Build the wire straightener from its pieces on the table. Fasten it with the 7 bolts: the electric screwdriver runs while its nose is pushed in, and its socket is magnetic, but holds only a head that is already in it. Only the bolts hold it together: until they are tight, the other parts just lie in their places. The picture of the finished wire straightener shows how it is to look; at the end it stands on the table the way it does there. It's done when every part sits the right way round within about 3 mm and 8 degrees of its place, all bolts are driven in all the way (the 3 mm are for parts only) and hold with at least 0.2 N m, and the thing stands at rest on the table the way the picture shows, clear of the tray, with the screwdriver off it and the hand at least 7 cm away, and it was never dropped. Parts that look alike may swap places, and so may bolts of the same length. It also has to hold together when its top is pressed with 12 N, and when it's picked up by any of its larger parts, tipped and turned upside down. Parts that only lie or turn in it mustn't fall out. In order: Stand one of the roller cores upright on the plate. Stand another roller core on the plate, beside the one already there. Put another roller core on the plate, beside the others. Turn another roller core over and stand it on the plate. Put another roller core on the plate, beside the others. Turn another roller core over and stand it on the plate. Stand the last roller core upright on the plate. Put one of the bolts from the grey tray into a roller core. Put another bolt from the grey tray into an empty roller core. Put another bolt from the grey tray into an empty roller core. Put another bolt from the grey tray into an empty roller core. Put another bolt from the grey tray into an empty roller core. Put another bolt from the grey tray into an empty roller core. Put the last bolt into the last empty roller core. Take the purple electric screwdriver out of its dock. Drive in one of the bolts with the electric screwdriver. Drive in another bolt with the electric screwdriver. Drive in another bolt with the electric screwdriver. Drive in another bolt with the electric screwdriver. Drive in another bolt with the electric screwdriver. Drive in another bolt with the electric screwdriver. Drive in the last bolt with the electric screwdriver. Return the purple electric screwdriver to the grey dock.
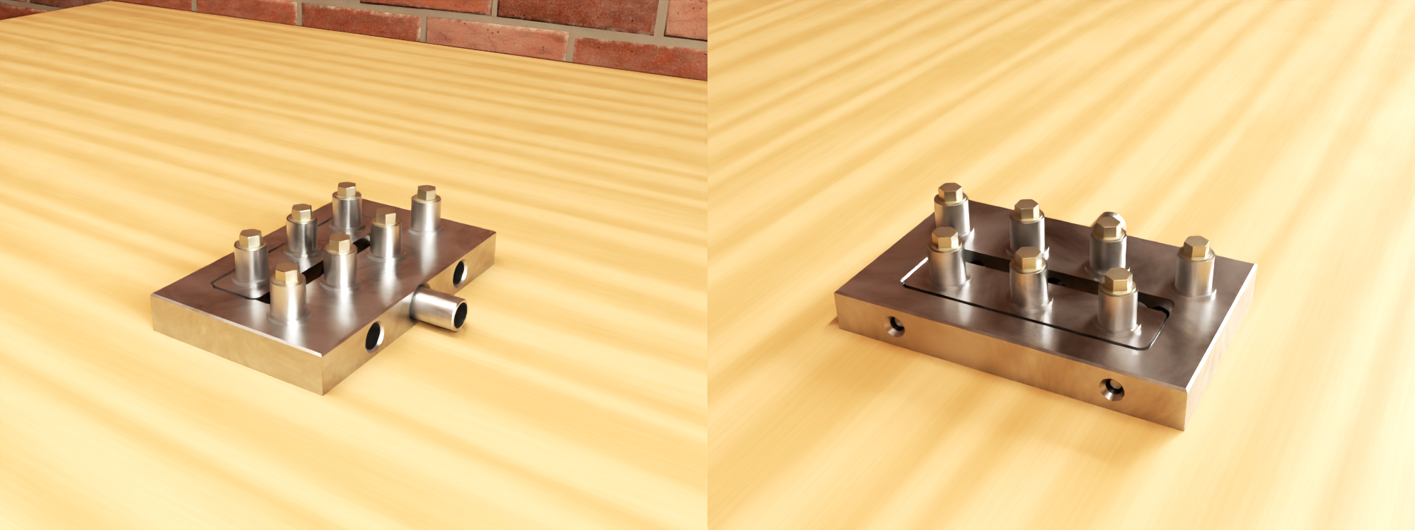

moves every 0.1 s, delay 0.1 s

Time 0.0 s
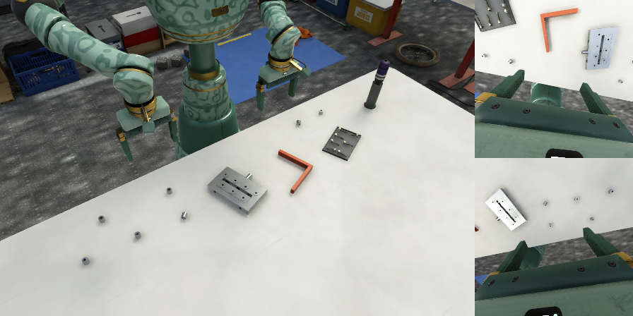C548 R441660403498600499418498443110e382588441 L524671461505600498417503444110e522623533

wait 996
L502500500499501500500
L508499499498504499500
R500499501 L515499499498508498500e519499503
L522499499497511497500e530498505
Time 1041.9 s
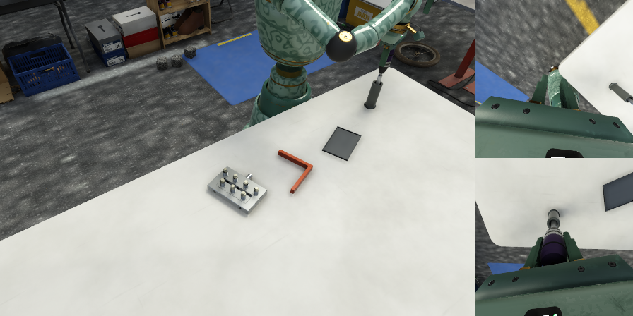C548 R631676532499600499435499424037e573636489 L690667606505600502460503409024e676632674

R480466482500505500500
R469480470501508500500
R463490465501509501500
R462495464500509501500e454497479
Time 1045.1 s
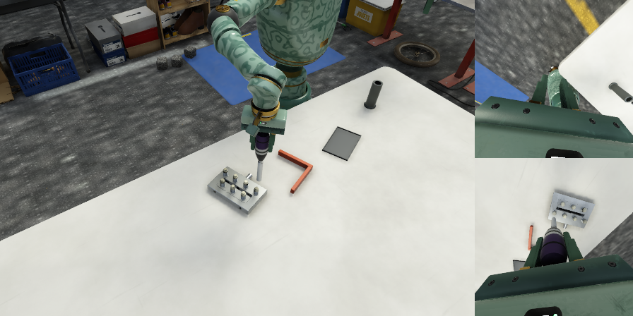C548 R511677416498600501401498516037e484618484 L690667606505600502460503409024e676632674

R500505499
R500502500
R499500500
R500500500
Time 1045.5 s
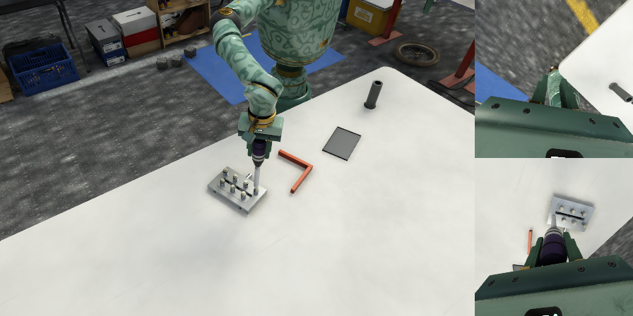C548 R510680415498600501402498517037e485619483 L690667606505600502460503408024e676632674

R500499500500501500500
hold
hold
hold
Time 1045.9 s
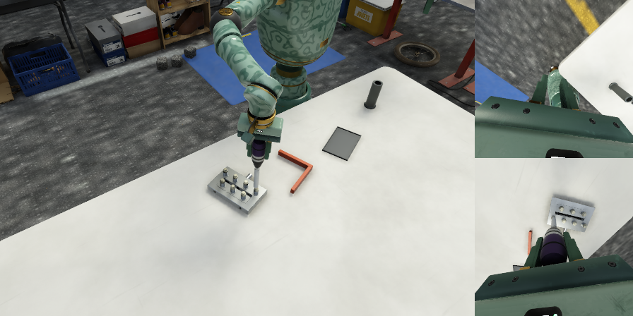C548 R510680415498600501402498518037e486619483 L690667606505600502460503409024e676632674

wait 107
R501500501
R502502501
R501503501
R500503500
R500503500
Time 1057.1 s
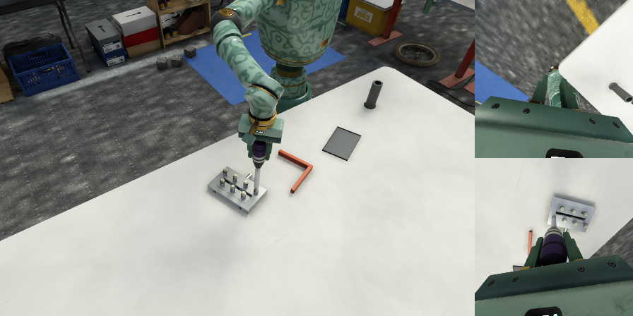C548 R510681415498600501402498518037e486619483 L690667606505600502460503408024e676632674

R500504501
R500504501
R500503501
R500504501
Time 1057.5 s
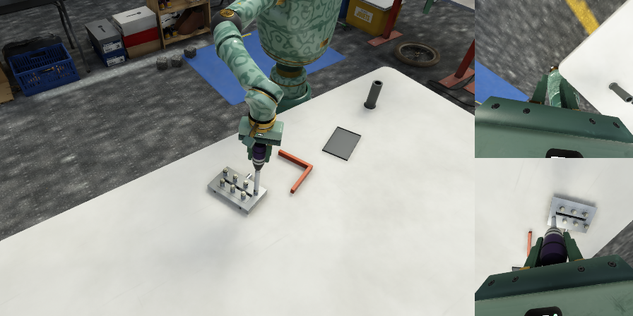C548 R510683415498600501402498518037e486620483 L690667606505600502460503408024e676632674

R500504501
R500503501
R500503501
hold
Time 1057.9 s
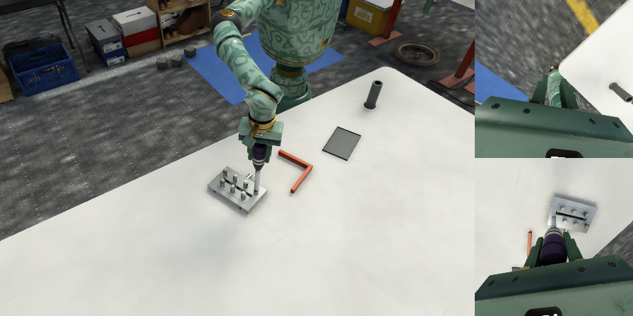C548 R510684415498600500402498518037e486620483 L690668606505600502460503408024e676632674

R500504500
hold
hold
hold
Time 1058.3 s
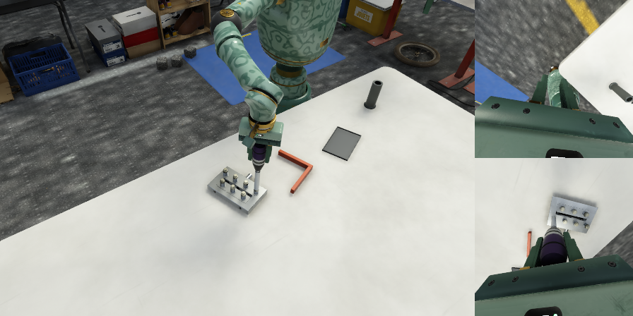C548 R510684415498600500402498518037e486620483 L690668606505600502460503408024e676632674

R500504500
hold
hold
R500504500
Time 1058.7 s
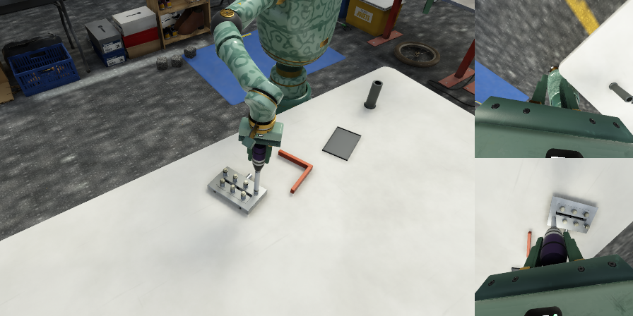C548 R510685415498600500402498518037e486620483 L690667606505600502460503408024e676632674

hold
hold
hold
R500504501
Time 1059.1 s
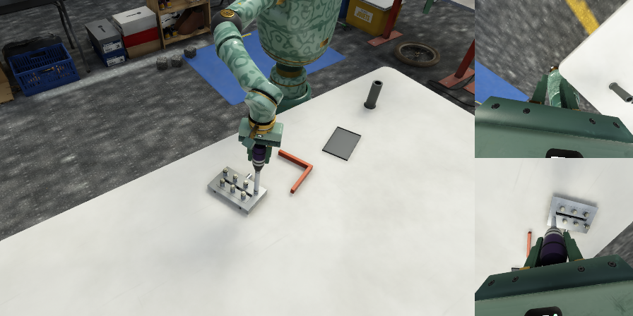C548 R510685415498600500402498518037e486620483 L690667606505600502460503408024e676632674

hold
hold
R500504500
hold
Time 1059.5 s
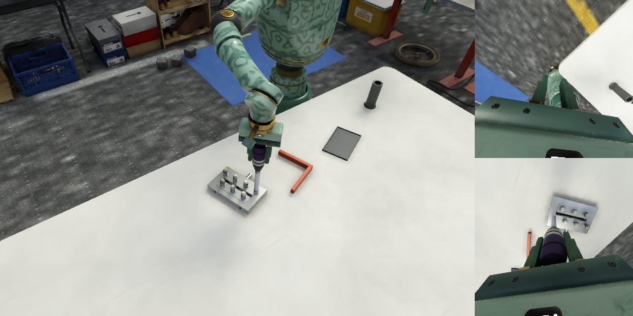C548 R510685415498600500402498518037e486620483 L690667606505600502460503408024e676632674

hold
R500504500
hold
hold
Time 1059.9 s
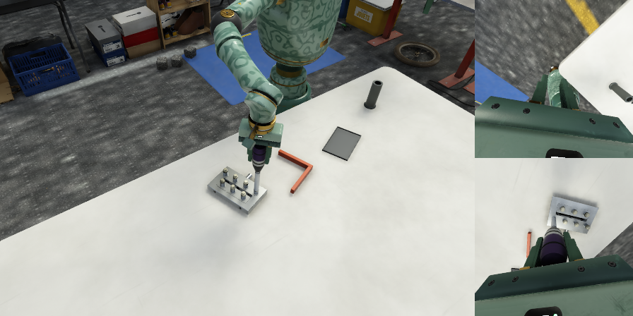C548 R510686415498600500402498518037e486620483 L690667606505600502460503408024e676632674

R500504500
hold
hold
R500504501
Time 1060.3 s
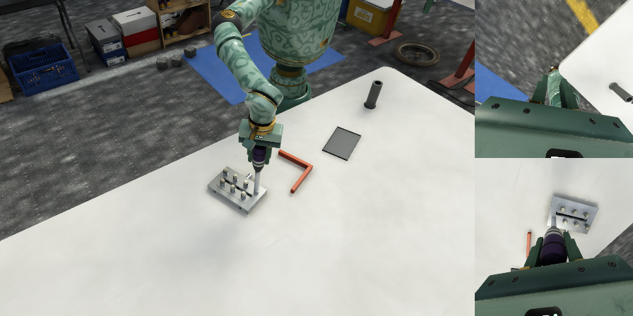C548 R510686415498600500402498517037e486620483 L690667606505600502460503408024e676632674

hold
hold
R500504500501500500500
hold
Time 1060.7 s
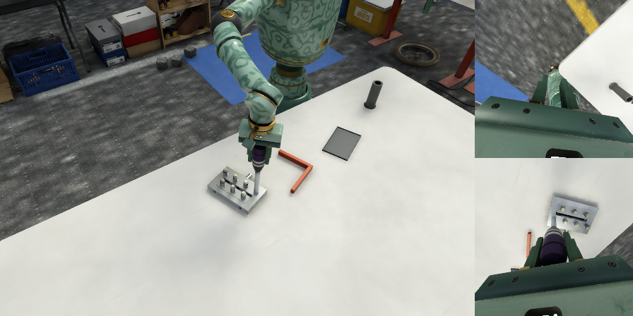C548 R510686415498600500402498518037e486620483 L690667606505600502460503408024e676632674

hold
hold
hold
hold
